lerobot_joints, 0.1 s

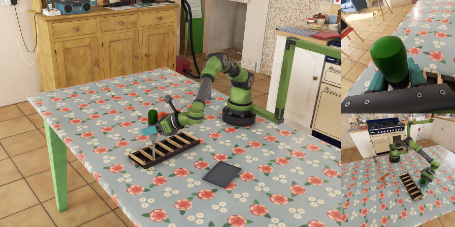R joints -16 55 19 65 -111 98 -92, 592 77 150, 45 -76 -47, -87 -50 -1, 42. Camera 1245 1129 814, -53 -73 -43, -82 58 2
{"j1.pos": -15.8, "j2.pos": 55.0, "j3.pos": 19.4, "j4.pos": 65.2, "j5.pos": -110.6, "j6.pos": 98.2, "j7.pos": -92.2, "grip.pos": 45}

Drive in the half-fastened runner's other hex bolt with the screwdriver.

{"j1.pos": -10.3, "j2.pos": 52.8, "j3.pos": 24.1, "j4.pos": 67.9, "j5.pos": -107.7, "j6.pos": 93.9, "j7.pos": -90.0, "grip.pos": 35}
